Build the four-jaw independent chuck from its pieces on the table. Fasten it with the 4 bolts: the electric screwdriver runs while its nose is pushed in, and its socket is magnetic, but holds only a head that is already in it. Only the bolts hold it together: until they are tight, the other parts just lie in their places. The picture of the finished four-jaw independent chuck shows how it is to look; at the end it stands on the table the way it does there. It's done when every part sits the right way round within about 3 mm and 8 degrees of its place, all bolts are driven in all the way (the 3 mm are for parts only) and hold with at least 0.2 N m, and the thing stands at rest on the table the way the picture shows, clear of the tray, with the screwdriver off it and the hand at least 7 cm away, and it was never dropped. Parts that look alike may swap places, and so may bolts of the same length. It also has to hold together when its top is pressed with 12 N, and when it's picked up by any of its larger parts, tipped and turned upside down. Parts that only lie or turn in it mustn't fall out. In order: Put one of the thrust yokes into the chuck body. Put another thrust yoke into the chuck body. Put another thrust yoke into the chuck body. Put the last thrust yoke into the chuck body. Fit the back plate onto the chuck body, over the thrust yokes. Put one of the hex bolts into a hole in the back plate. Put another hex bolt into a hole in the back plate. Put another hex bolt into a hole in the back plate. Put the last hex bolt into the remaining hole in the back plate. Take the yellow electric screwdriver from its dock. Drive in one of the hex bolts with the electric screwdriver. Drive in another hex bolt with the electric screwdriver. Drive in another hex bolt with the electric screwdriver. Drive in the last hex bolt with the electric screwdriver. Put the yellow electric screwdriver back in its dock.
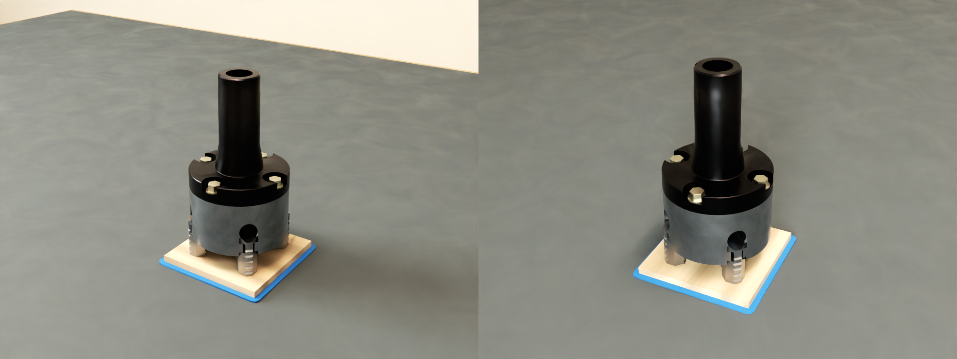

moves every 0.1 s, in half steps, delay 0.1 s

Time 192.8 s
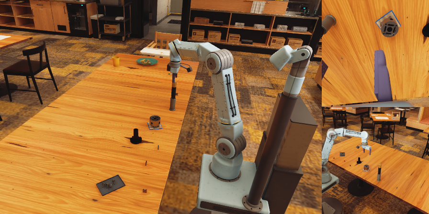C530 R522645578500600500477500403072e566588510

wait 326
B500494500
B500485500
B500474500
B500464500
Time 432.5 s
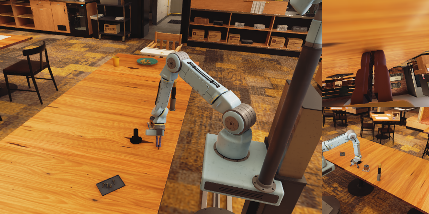C530 R503721519500582443600500500004e522601538

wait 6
R500496500
R502490501502500501500
R501484503506502500500
R498474506511504500500
R497466514517506500500
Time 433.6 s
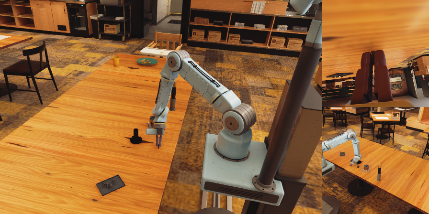C530 R503720519499583445600500499004e522598537

R498464523524508498500
R495466532529510498500e501448462
R491474541533512497500
R492480546534512495500
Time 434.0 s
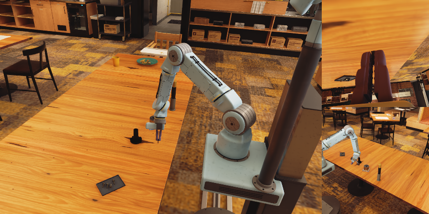C530 R502712524497591460600500493004e523587530

R493484548534512495500
R491484552536512496500
R491484552534512493500
R491484552535512492500
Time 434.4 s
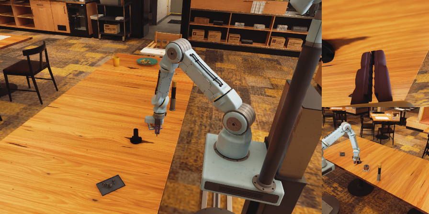C530 R500708535497599485599500483004e520581520

R491484554535512492500
R491484552533512491500
R491486552534512489500
R490486552534512489500
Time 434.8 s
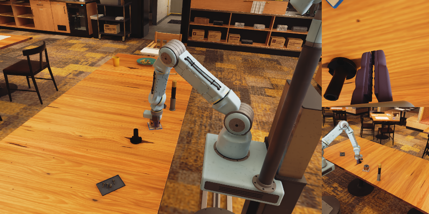C530 R499704546503599510596500473004e511581505

R490484552535512487500
R490484550535512487500
R488484549535512487500
R489486547533512486500
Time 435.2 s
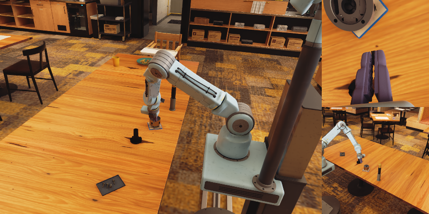C530 R496700558513593534593500464004e500590489

R488486549532514484500
R488486549532514482500
R490488545532512484500
R492494540530510483500
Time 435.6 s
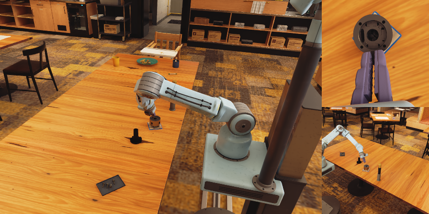C530 R494697568527580553589500455004e490609475

R496506535527510484500
R499518527522508487500
R500526517519506488500
R503526510514506490500
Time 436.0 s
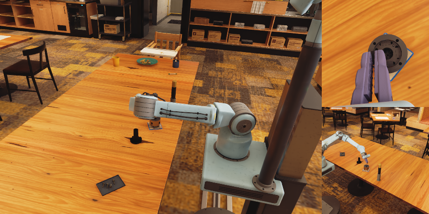C530 R492697576539565565585500448004e486630470

R502520505508504495500
R503512503505502498500
hold
hold
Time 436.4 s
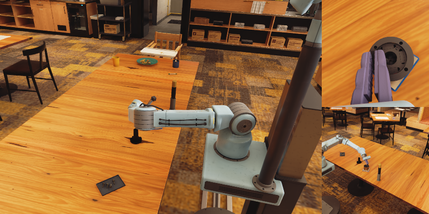C530 R493702577545558568584500445004e486642468

hold
hold
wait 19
R500502500
R500504500
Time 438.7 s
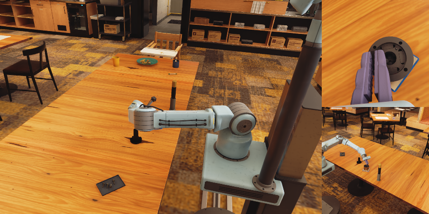C530 R493702577545558569584500445004e486642468

R502508501500502500500
R504508501
R502508501
R500506500
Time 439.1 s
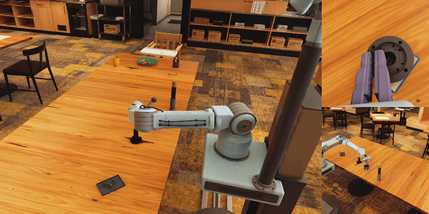C530 R493703577545558568583500445004e486643468

R500506500
hold
R500502500
R500502500
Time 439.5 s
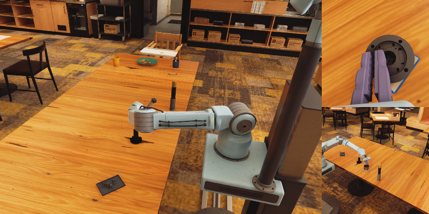C530 R493704577545558568583500445004e486644469

R500504500
R500506500
R500506500
R500504500
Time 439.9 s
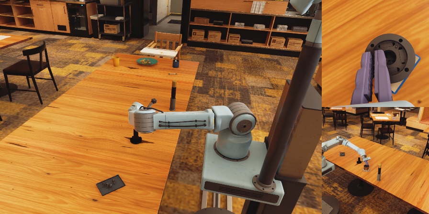C530 R493706577545558568583500445004e486645469

R500502500
hold
hold
R500500500
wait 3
R500500500500500500514
R500500500500500500510
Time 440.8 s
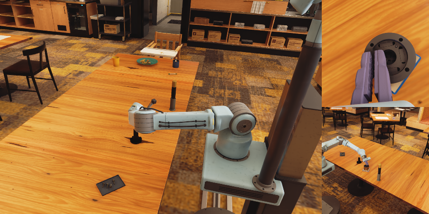C530 R493706577545558568583500445004e486645469

hold
hold
hold
R503500499
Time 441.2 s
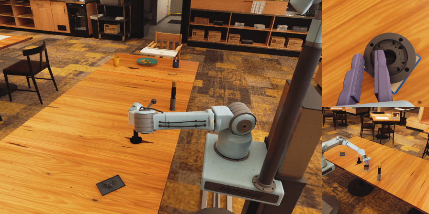C530 R493706577545558568583500445016e486645469

hold
R503500497
R504498495
R504496495
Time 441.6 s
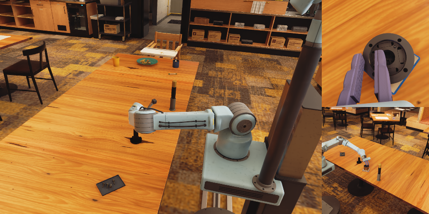C530 R494706577545558568583500445016e486645468

hold
hold
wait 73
R500498500
R498490499497502501500
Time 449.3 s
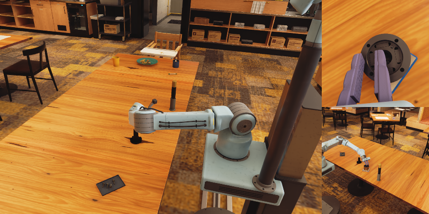C530 R494706576545558568583500445016e486645468

R496482494494504504500
R495474485489506507500
R492468469485508512540e501424503
R489472453479510516540
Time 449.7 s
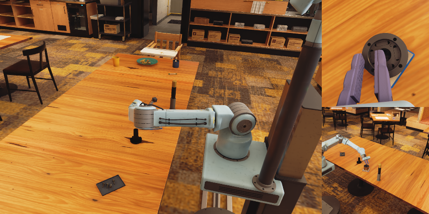C530 R494702575545562564582500442016e485638468

R484478439476512519540
R482486427475514521527
R478490420475516523500
R478494415475516523500
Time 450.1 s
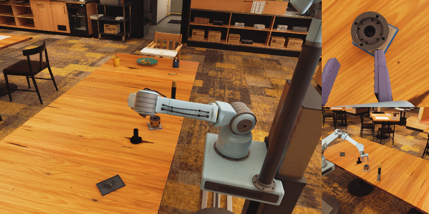C530 R491697562541577549576501435059e487620467

R478496415474516524500
R479498418476514525500e526428499
R478504426476514523500
R476510433479514522500
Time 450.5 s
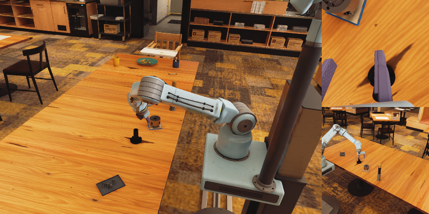C530 R486696543529591529568501427058e492604464

R474516450482512519500
R474522467486510516500
R477520481491506514500
R484514490495504509500
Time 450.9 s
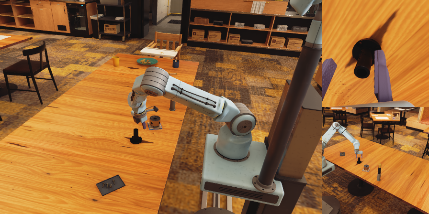C530 R481699532518597514562500421058e495597467

R492508493
R496504499497502501500
R498502499
hold
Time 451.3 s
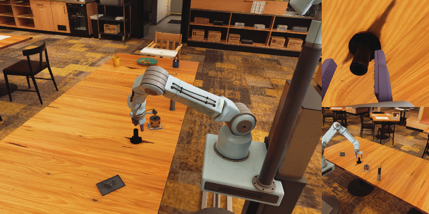C530 R478702530514598511560500420058e495597468

hold
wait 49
R498500499500504500500
R499500497500510500500
R498500495500520500500
